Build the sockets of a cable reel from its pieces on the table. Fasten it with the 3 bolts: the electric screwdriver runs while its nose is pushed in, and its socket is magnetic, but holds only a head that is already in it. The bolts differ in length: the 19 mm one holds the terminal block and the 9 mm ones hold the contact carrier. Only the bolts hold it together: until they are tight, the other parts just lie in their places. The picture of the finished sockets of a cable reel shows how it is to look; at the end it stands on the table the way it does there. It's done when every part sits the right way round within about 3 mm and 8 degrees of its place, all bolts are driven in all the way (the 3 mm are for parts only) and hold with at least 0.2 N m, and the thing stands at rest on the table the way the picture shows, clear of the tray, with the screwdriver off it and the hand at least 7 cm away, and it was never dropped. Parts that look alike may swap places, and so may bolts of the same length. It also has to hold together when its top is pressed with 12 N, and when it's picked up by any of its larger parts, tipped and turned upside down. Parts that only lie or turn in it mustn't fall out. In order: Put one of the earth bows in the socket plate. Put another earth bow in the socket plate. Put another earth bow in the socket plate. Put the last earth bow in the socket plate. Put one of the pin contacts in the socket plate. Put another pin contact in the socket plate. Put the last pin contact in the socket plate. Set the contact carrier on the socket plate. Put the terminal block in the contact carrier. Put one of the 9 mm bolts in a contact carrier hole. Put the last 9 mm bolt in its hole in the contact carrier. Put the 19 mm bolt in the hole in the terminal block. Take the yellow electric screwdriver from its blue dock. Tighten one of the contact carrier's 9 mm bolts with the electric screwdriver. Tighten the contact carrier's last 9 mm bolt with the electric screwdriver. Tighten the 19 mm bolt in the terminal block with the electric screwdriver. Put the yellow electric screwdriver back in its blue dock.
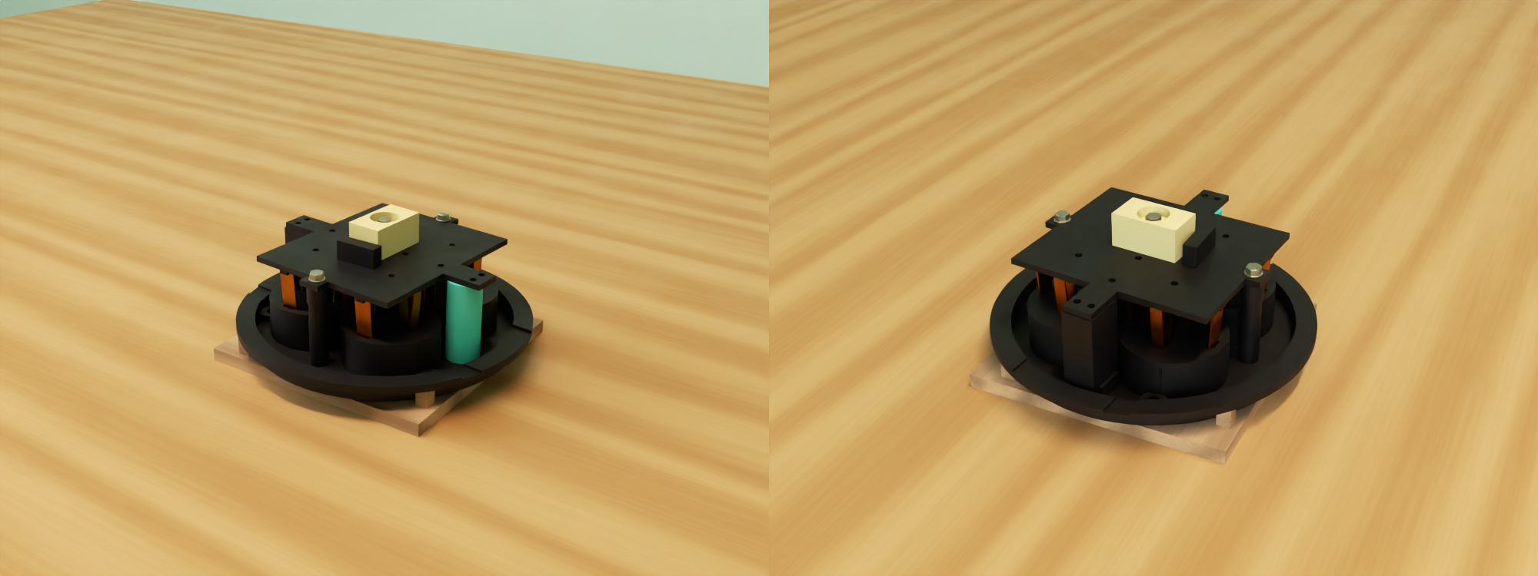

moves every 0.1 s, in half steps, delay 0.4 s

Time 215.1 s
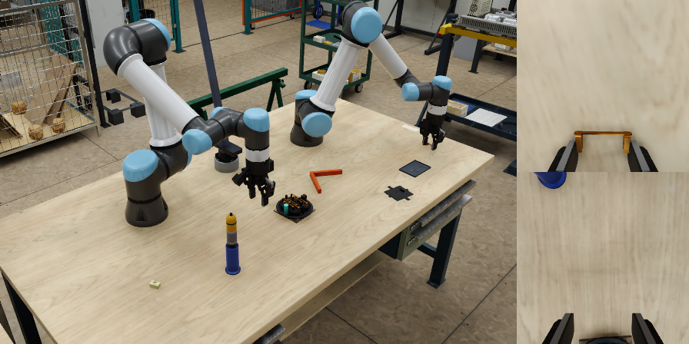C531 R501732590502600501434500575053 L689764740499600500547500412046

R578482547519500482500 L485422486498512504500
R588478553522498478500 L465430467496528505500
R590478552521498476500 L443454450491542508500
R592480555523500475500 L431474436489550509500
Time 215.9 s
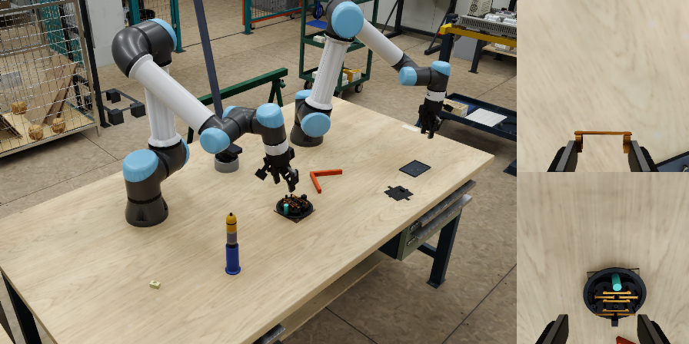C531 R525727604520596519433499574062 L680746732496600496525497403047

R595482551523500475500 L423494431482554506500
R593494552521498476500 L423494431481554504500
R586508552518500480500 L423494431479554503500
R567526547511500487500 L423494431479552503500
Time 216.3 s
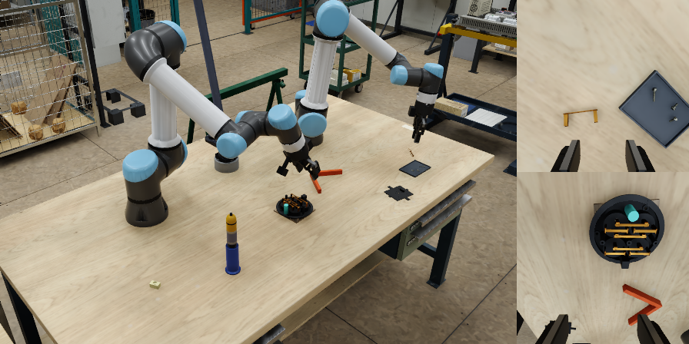C531 R545722616536587534432499574062 L663744717488599489484487402042

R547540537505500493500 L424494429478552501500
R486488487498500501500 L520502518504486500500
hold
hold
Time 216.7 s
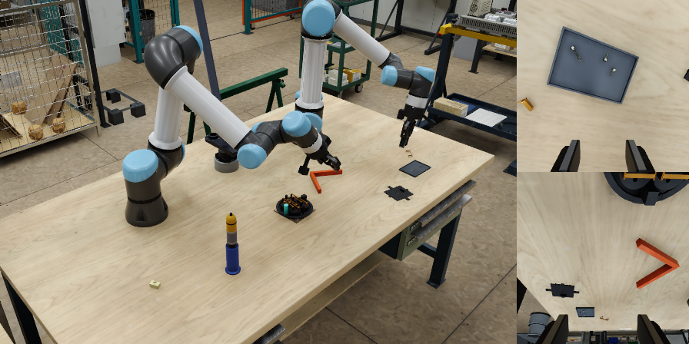C531 R564722627547576545432498573062 L647743702480596482448474419042

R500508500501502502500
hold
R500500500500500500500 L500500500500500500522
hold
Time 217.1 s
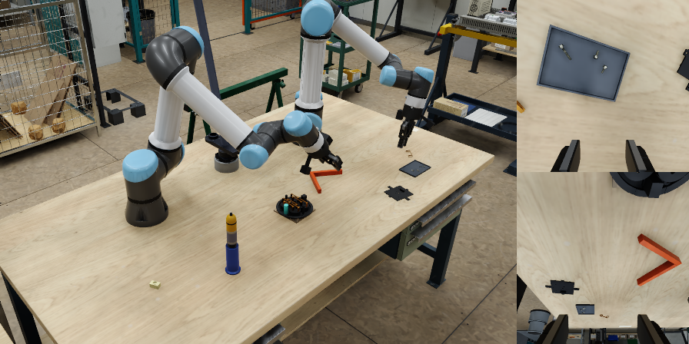C531 R564722627546576545431498573062 L647743702480596482449474418042

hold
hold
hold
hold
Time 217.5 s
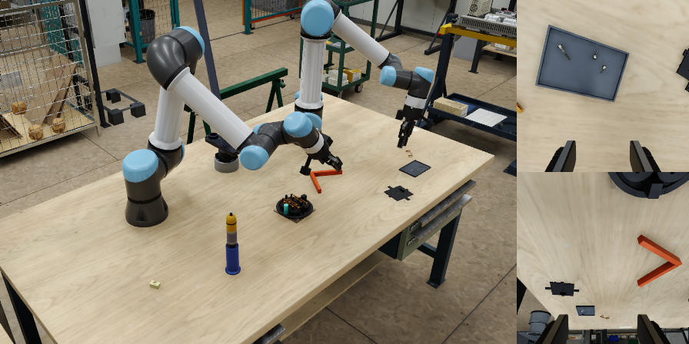C531 R564722627547576545432498573062 L647743702481596482448474418064

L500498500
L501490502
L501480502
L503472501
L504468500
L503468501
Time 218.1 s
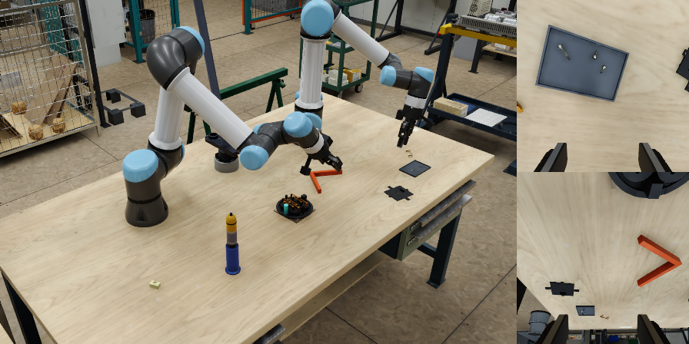C531 R564722627547576545432498573062 L647742702481596482449474418064

L501468502
L502468503
L502468503
L501466502
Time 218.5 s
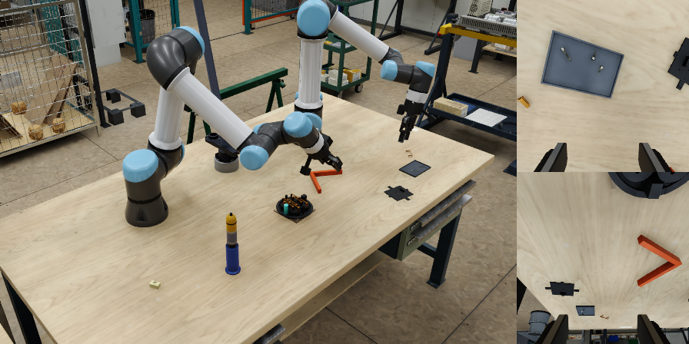C531 R564722627547576545432498573062 L648736702481596482449474418064

L501466502
L501462502
L503454501
L502462499
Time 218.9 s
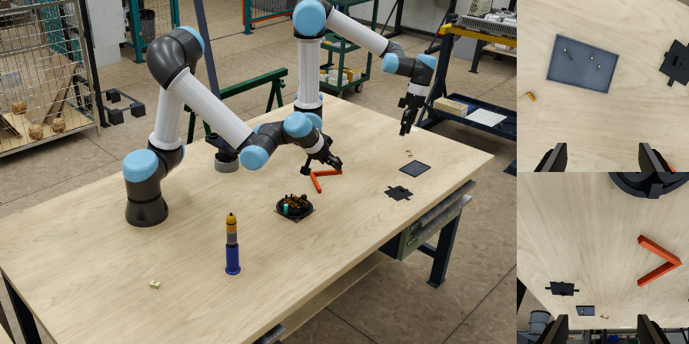C531 R564722627547576545432498573062 L648729703481596482449475418064

L501476502
L501488502
hold
hold
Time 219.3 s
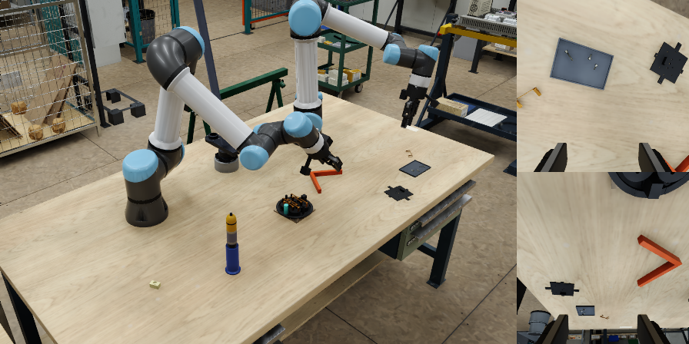C531 R564722627547576545432498573062 L648720703481597482448475418064

hold
hold
hold
hold
hold
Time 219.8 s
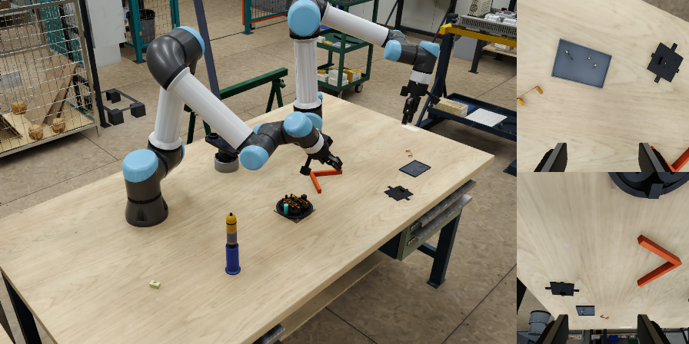C531 R564722627547576545432498573062 L648718703481596482449474418064

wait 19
L501504502502498499500
L508512509505492497500
L516526523510484497500
L524546542515472494500
L529564555518460492500
L537570560519456489500
L538570561520456486500
L532570555517460485500
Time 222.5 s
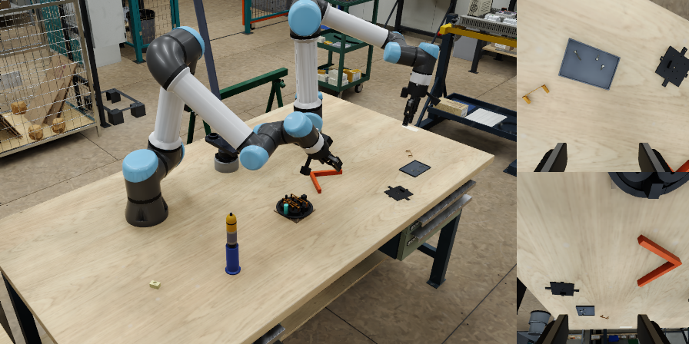C531 R564722627547576545432498573062 L650721706483597485453478414064

L526572545514468487500
L514566524509482492500
L505556509
L501540502501498497500
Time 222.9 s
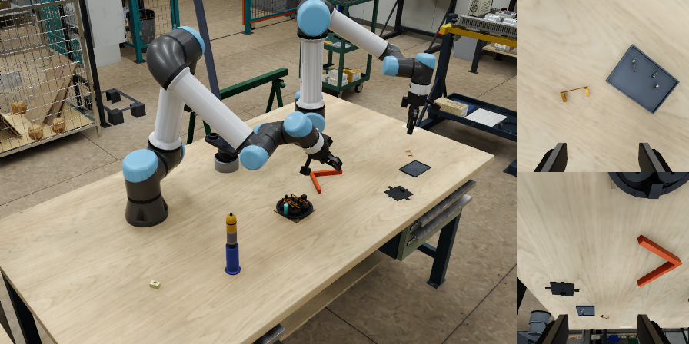C531 R564722627547576545432498573062 L657735718493600494481493402064

L502522499
L500510500
hold
L500500500
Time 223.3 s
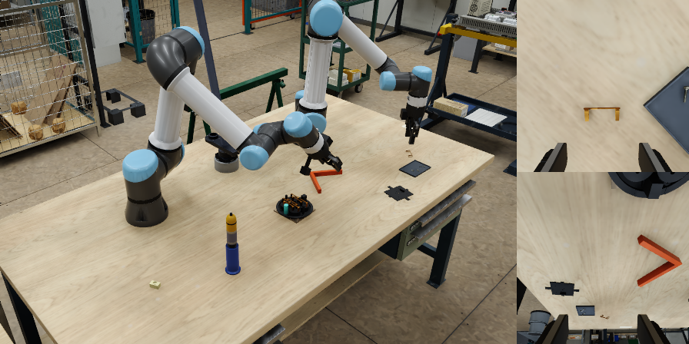C531 R564722627547576545432498573062 L661749724498600500496500400064

hold
hold
hold
hold
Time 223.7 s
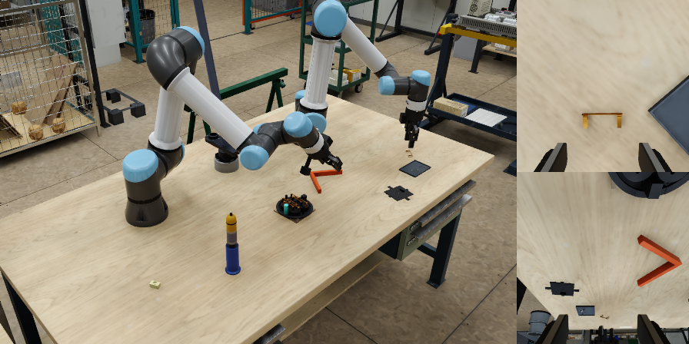C531 R564722627547576545432498573062 L661752724499600500496500400064

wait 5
L500502500
L500510500
L500522500
L503532501500498500500
L503540501
L501538502
L499532503501498497500
